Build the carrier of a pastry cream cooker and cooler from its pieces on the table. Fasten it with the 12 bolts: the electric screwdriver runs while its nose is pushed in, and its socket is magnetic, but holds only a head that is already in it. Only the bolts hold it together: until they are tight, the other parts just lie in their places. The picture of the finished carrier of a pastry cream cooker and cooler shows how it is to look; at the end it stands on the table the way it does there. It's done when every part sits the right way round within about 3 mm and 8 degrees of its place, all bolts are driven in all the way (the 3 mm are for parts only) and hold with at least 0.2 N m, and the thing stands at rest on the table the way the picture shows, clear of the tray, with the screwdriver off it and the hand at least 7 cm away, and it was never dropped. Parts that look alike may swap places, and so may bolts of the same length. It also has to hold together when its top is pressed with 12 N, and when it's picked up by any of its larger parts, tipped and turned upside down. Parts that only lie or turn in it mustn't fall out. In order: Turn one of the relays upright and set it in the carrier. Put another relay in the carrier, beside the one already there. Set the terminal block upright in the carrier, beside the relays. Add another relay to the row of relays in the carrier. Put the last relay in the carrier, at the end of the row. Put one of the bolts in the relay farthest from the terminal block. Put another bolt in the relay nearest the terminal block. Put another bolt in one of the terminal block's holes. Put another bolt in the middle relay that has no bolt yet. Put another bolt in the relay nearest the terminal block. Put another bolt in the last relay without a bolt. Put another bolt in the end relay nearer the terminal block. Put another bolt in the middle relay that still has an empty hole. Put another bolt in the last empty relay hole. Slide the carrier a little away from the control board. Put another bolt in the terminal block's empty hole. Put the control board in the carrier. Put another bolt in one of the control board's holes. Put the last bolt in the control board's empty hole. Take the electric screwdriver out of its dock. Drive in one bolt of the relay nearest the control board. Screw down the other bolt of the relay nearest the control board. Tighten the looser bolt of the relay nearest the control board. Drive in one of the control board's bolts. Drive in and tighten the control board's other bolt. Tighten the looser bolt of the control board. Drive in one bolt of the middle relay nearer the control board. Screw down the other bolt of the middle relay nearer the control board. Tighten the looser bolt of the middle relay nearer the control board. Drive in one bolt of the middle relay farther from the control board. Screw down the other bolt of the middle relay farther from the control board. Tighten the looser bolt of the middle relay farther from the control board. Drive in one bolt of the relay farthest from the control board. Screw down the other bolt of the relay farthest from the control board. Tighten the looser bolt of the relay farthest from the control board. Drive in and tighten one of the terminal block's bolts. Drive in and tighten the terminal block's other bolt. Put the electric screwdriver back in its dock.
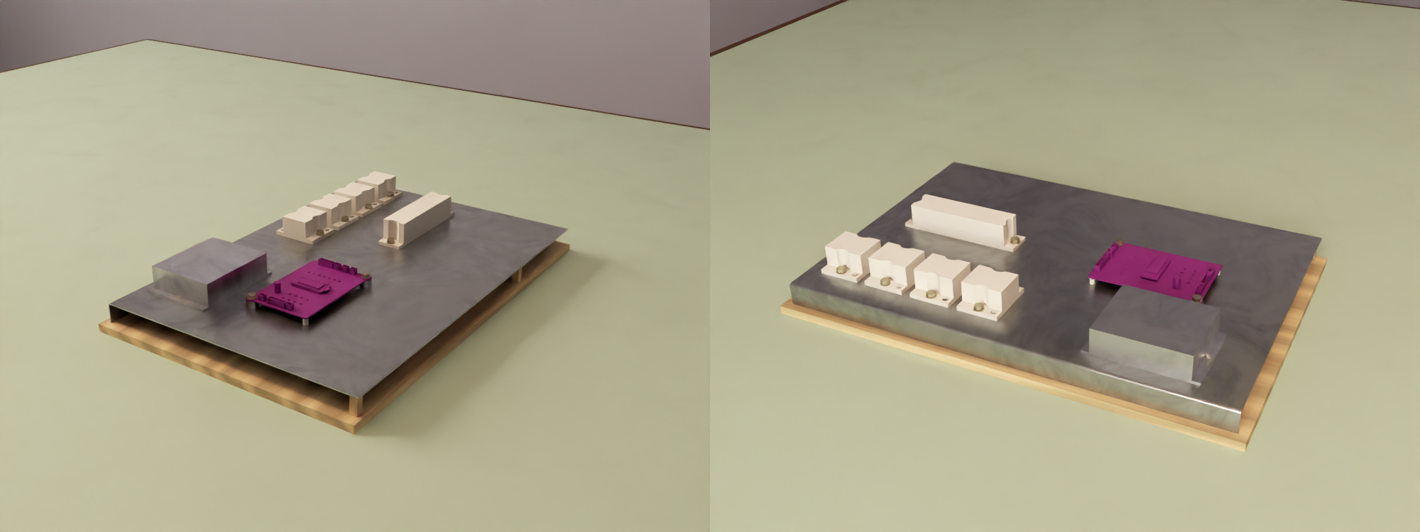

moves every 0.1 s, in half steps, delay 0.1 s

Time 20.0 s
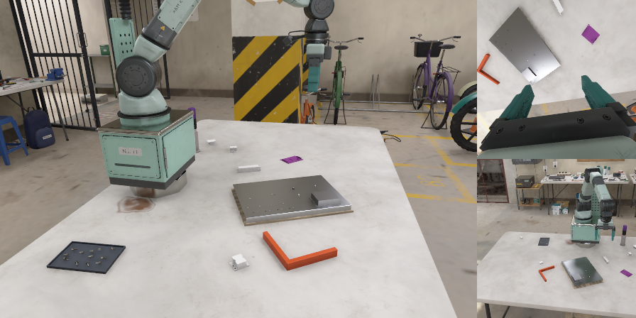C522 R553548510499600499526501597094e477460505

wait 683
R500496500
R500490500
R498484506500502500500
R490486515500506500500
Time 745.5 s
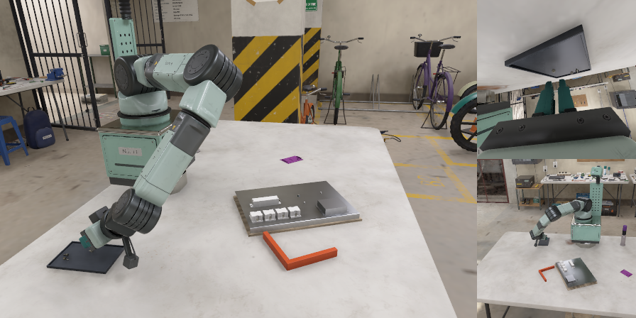C522 R401619417429557541450500413013e481525433

R500524500
R500516500
hold
R500502500500500500496
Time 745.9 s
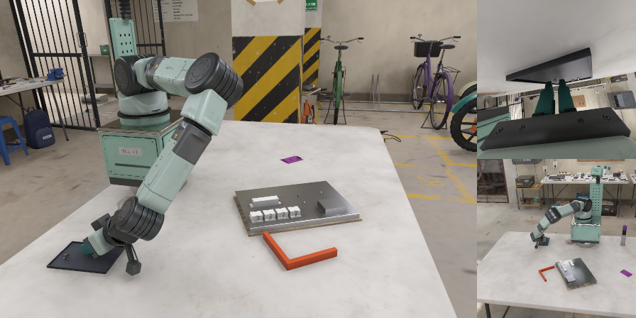C522 R401624417428557540452501412013e481529433

hold
R500500500500500500496
R500500500500500500497
hold
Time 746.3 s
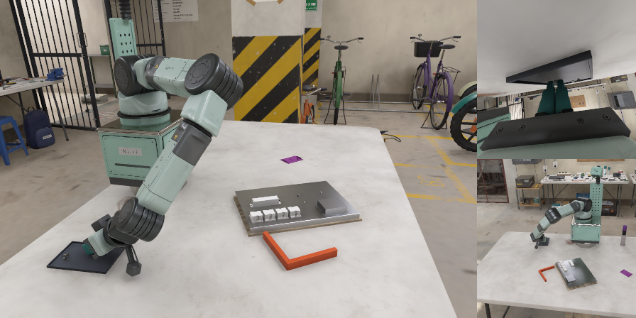C522 R401624417428557540452501412007e481530433

hold
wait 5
Re522526520
hold
hold
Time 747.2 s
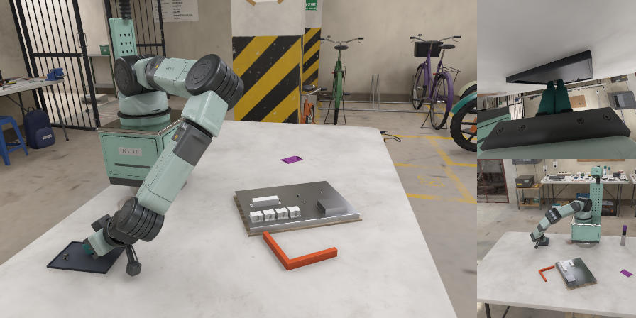C522 R401624417428557540452501412006e482531434

hold
R500500500
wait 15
R500498500
R500490500
R502480501
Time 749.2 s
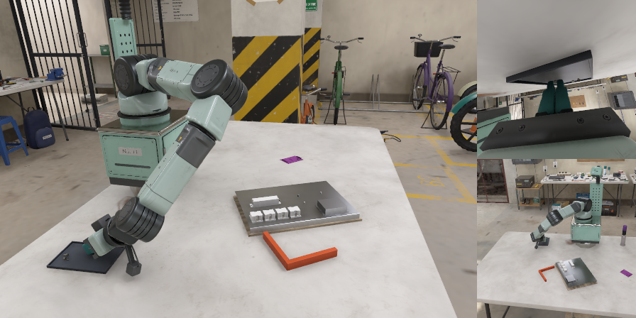C522 R401624417428557540452501412006e483533435

R511470500499498497500
R525468501497494492500
R546470499493490484500
R565476500489488479500
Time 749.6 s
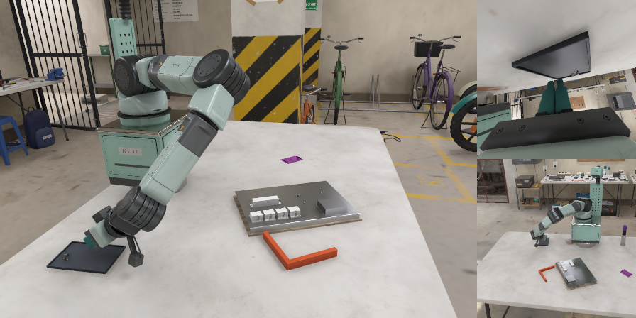C522 R403618418429560537454501411006e485526437

R584480499487486473500
R596482501488484470500
R594484507488484470500
R596484514489484468500
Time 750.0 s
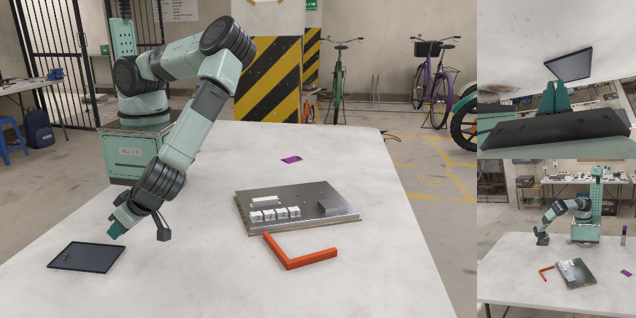C522 R420614418438575525463501407006e489509445

R591488519492482467500
R593490521492482467500
R593492526492484467500
R592492530492484467500
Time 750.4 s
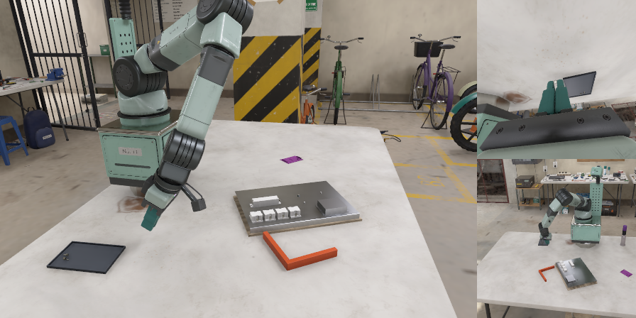C522 R440611421456589512476501403006e487491454

R592494534494482465500
R589496537496482466500
R587498541497484464500
R583500546497484464500
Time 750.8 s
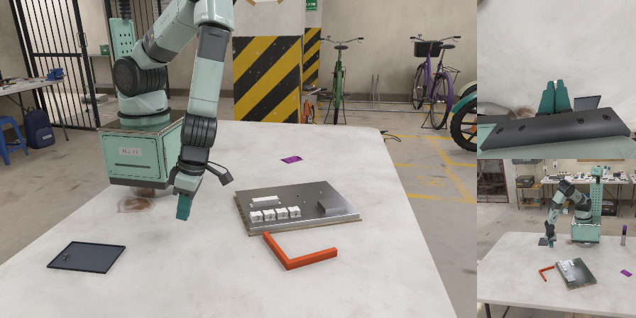C522 R460610429479598503489501401006e479478458

R582500549499484465500
R581502556501482464500
R575504560501482464500
R568506561502484467500e418524418
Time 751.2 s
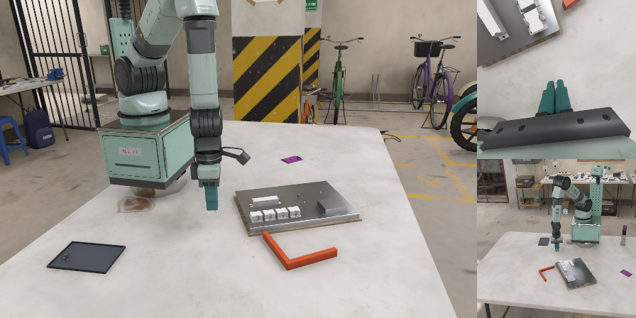C522 R478610439504600501502501400006e465471450

R564508562504484467500e431542419
R557510557504486469500
R550512554505488472500
R541516544504490478500
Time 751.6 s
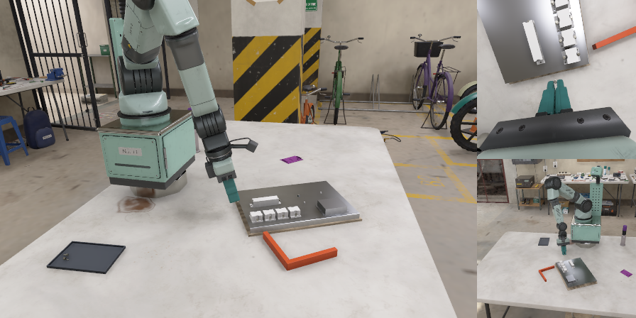C522 R491612452527596504515500401006e452478435

R532522534504494484500
R522526520504496491500
R512524509
R505518504
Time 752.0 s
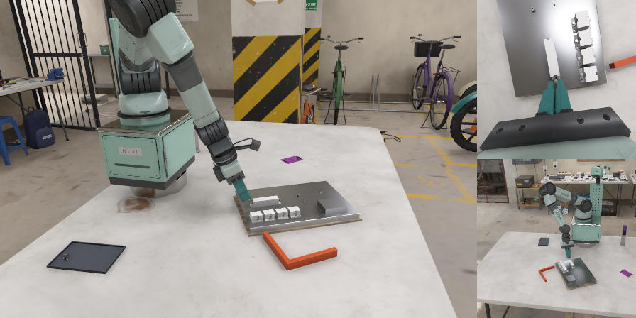C522 R498616459538592508520500402006e449490426

hold
hold
hold
hold
hold
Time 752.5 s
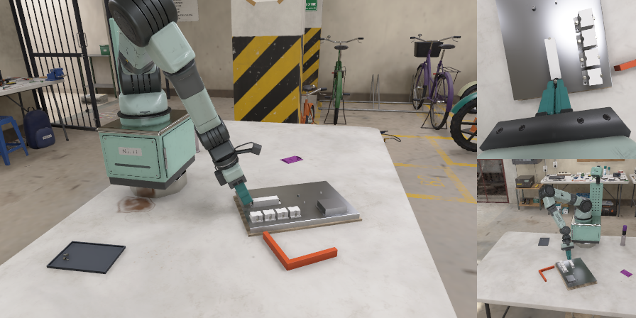C522 R499618460538592509520501402006e449493424

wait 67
R501504498
R500508496
R500508496
R501506498
hold
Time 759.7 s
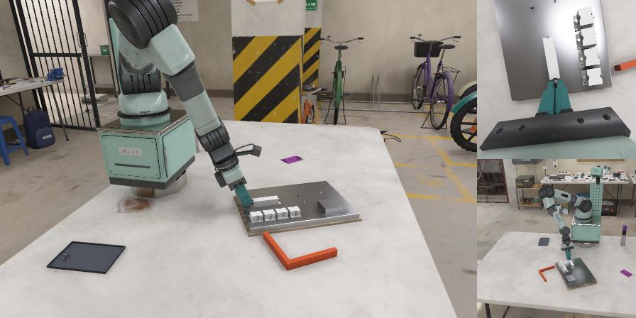C522 R499619459538592509520501402006e449494424

R502502501
R500502500
R500504500
hold
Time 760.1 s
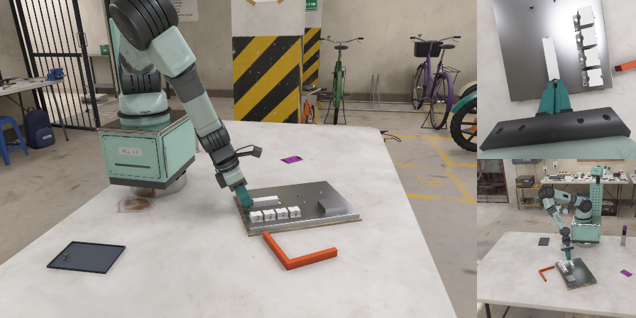C522 R499620459538592509520501402006e450495424

R500504500
R500504500
hold
R500502500
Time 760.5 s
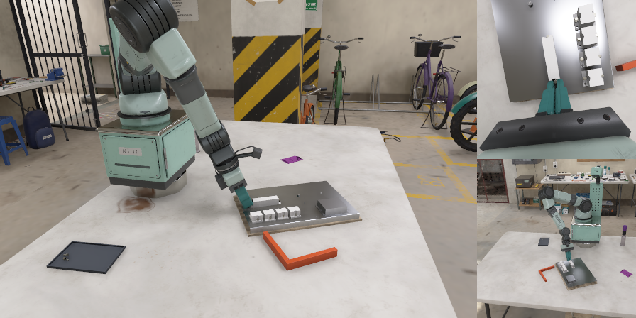C522 R499621459538592509520501402006e450496423

hold
hold
hold
hold
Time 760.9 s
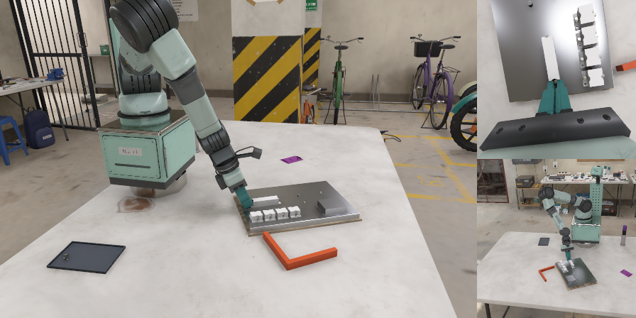C522 R499621459538592509520501402006e450496423

hold
hold
hold
hold
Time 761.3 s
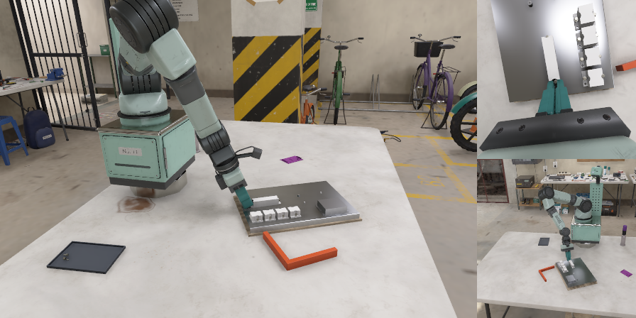C522 R499621459538592509520501402006e450496423

hold
hold
hold
hold
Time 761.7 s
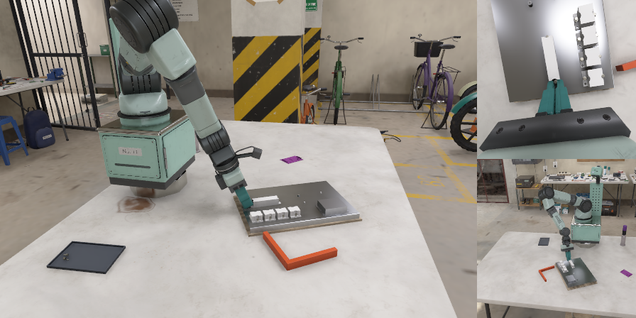C522 R499621459538592509520501402006e450496423

hold
hold
hold
hold
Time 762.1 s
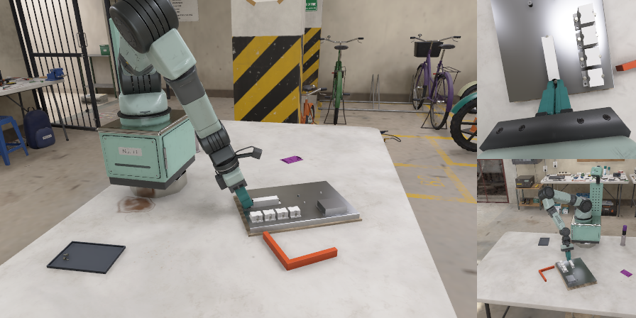C522 R499621459538592509520501402006e450496423

hold
hold
hold
hold
